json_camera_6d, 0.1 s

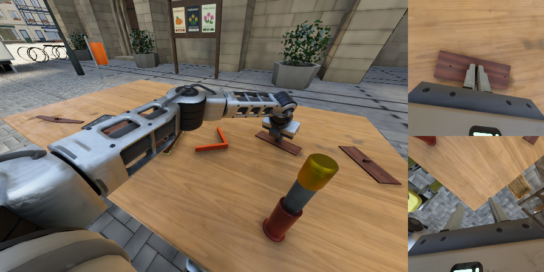R 403 63 69, 0 81 59, 86 -30 42, 56. L 312 8 568, 39 48 78, 67 43 -60, 7. Base. Head 30 36. Camera 1123, 0 -81 -59
{"right": {"position": [0.403, 0.063, 0.069], "rotation": [-0.514, -0.503, 0.695, 0.858, -0.303, 0.415], "gripper": 0.056}, "left": {"position": [0.312, 0.008, 0.568], "rotation": [0.630, -0.761, 0.156, 0.672, 0.433, -0.601], "gripper": 0.007}, "base": [0.000, 0.000, 0.000], "head": [0.517, 0.627]}

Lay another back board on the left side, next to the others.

{"right": {"position": [0.403, 0.063, 0.069], "rotation": [-0.514, -0.503, 0.695, 0.858, -0.303, 0.415], "gripper": 0.056}, "left": {"position": [0.306, -0.008, 0.557], "rotation": [0.632, -0.760, 0.153, 0.669, 0.435, -0.603], "gripper": 0.000}, "base": [0.000, 0.000, 0.000], "head": [0.517, 0.627]}
